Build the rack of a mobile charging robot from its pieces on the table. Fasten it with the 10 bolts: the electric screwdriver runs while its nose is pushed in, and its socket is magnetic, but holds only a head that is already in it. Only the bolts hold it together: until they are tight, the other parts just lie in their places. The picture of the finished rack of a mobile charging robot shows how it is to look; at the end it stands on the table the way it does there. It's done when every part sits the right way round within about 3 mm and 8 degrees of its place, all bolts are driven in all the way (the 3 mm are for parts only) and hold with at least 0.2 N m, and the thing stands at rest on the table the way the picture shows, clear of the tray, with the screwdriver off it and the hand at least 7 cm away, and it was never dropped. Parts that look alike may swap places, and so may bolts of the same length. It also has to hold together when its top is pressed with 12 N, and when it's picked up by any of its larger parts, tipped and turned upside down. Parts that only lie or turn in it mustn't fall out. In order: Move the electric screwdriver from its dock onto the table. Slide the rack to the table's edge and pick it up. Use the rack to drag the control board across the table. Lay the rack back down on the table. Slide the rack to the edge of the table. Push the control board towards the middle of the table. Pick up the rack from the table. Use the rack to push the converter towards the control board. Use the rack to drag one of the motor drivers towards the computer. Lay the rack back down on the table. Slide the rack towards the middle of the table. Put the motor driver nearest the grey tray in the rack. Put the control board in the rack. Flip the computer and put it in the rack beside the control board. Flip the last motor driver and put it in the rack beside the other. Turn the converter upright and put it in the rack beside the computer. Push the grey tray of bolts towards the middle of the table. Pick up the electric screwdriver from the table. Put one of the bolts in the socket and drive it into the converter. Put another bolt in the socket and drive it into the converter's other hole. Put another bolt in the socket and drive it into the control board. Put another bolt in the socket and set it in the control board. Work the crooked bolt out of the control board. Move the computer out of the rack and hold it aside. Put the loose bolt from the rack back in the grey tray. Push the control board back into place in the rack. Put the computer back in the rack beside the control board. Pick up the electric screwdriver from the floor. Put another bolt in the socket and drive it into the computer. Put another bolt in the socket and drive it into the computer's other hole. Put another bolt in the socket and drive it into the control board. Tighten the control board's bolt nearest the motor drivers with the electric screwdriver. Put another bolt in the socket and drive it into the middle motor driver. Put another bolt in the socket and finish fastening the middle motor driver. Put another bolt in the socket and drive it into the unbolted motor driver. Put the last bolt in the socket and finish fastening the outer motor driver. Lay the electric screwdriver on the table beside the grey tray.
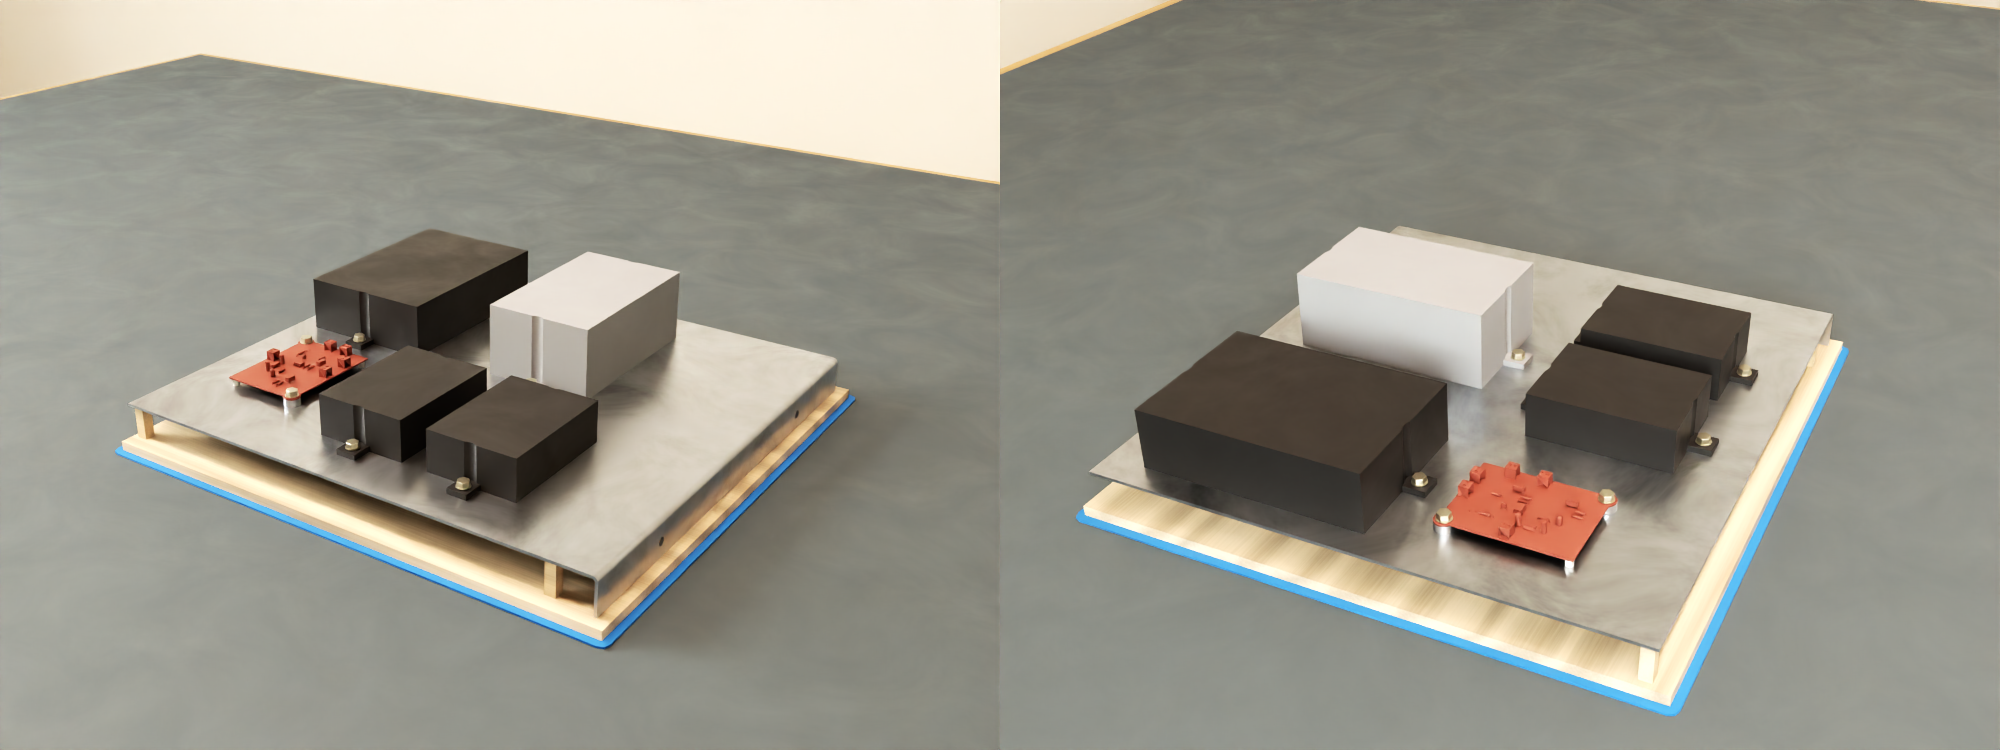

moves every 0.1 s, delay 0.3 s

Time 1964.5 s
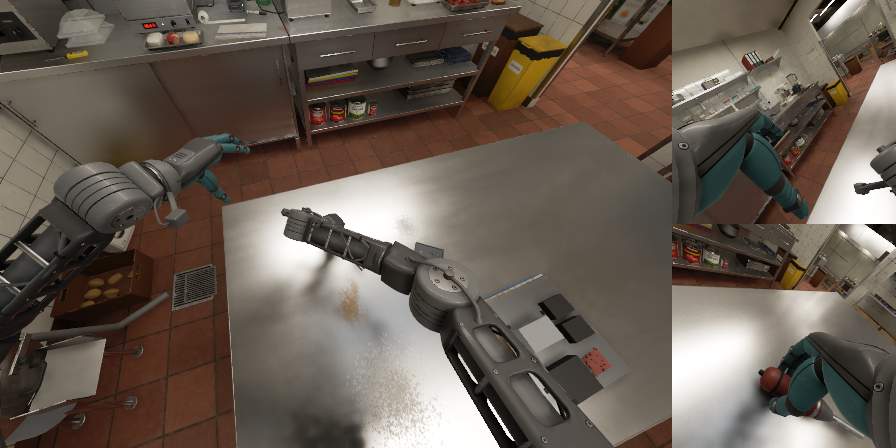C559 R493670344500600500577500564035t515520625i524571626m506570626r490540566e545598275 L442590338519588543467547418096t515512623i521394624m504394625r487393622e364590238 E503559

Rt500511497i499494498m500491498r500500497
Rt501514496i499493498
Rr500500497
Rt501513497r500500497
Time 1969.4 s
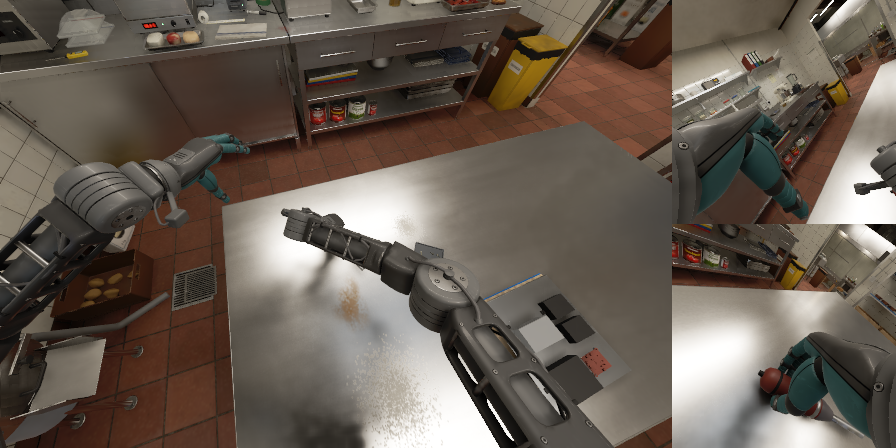C559 R493670344500600500577500564030t515523624i524568625m506568626r490543556e545598275 L442590338519588543467547418096t515512623i521394624m504394625r487393622e364590238 E503559

R493477486500487500500m499492497
R494474484499487500500
R496473483499488500500
R499473483500488500500
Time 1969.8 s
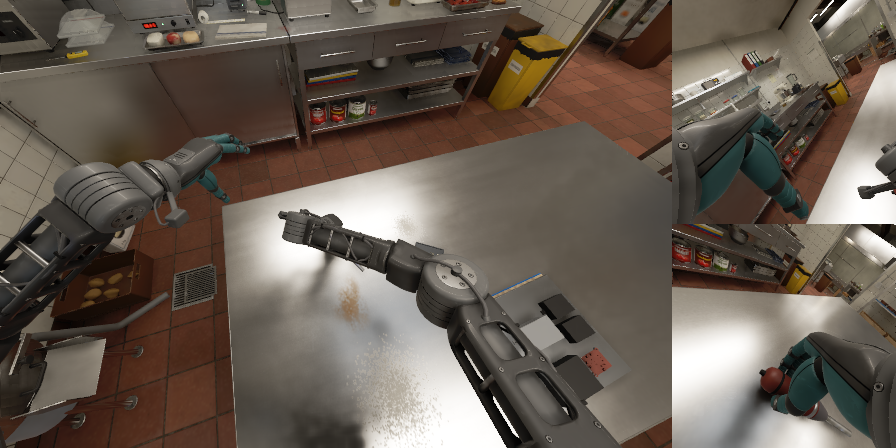C559 R492667341500600501571499570030t515523624i524568625m507569626r490543556e549596276 L442590338519588543467547418096t515512623i521394624m504394625r487393622e364590238 E503559

R502473484500488500500
R505474484499488500500e524486503
R508475484499488500500t501513497
R511477486499488499500
